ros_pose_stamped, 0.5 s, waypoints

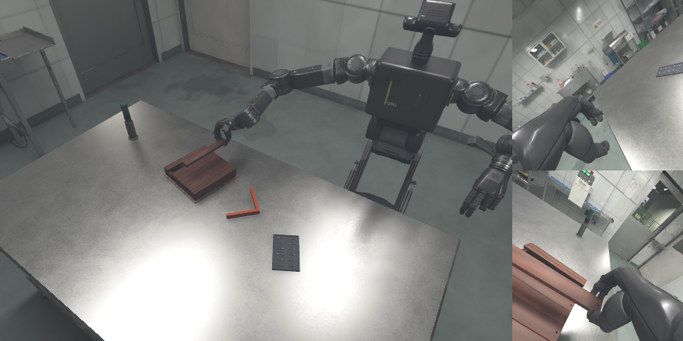R 443 -642 125, 5 -19 -98, -22 -96 18, 21, tips 14 24 125, 24 61 125, 5 61 125, -10 43 56, -22 42 50. L 489 300 274, 30 -6 -95, -93 20 -31, 36, tips 15 -21 125, 24 -72 126, 7 -72 126, -10 -40 66, -21 -39 60. Base. Camera 1402 99 1059, -63 -37 -68, -51 86 1
right_pose: {position: {x: 0.4432, y: -0.6424, z: 0.1250}, orientation: {x: 0.989, y: -0.110, z: 0.034, w: 0.092}}
right_gripper: {position: 0.0214}
right_thumb: {thumb_x: 0.0144, thumb_y: 0.0245, thumb_z: 0.1247}
right_index: {index_x: 0.0240, index_y: 0.0609, index_z: 0.1251}
right_middle: {middle_x: 0.0051, middle_y: 0.0608, middle_z: 0.1248}
right_ring: {ring_x: -0.0101, ring_y: 0.0434, ring_z: 0.0556}
right_little: {little_x: -0.0217, little_y: 0.0422, little_z: 0.0504}
left_pose: {position: {x: 0.4892, y: 0.2999, z: 0.2741}, orientation: {x: -0.620, y: 0.768, z: -0.122, w: 0.099}}
left_gripper: {position: 0.0356}
left_thumb: {thumb_x: 0.0149, thumb_y: -0.0212, thumb_z: 0.1246}
left_index: {index_x: 0.0239, index_y: -0.0719, index_z: 0.1258}
left_middle: {middle_x: 0.0069, middle_y: -0.0718, middle_z: 0.1257}
left_ring: {ring_x: -0.0099, ring_y: -0.0398, ring_z: 0.0661}
left_little: {little_x: -0.0208, little_y: -0.0387, little_z: 0.0600}
base: {forward: 0.0000, left: 0.0000, turn_left: 0.000}

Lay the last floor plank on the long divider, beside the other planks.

right_pose: {position: {x: 0.4421, y: -0.6403, z: 0.1273}, orientation: {x: 0.989, y: -0.110, z: 0.035, w: 0.093}}
right_gripper: {position: 0.0063}
right_thumb: {thumb_x: 0.0188, thumb_y: 0.0578, thumb_z: 0.1126}
right_index: {index_x: 0.0213, index_y: 0.0470, index_z: 0.1200}
right_middle: {middle_x: 0.0050, middle_y: 0.0437, middle_z: 0.1163}
right_ring: {ring_x: -0.0102, ring_y: 0.0437, ring_z: 0.0554}
right_little: {little_x: -0.0213, little_y: 0.0422, little_z: 0.0503}
left_pose: {position: {x: 0.4877, y: 0.3022, z: 0.2744}, orientation: {x: -0.620, y: 0.768, z: -0.123, w: 0.099}}
left_gripper: {position: 0.0357}
left_thumb: {thumb_x: 0.0149, thumb_y: -0.0207, thumb_z: 0.1247}
left_ring: {ring_x: -0.0100, ring_y: -0.0398, ring_z: 0.0660}
left_little: {little_x: -0.0207, little_y: -0.0387, little_z: 0.0600}
base: {forward: 0.0150, left: -0.0397, turn_left: -0.055}
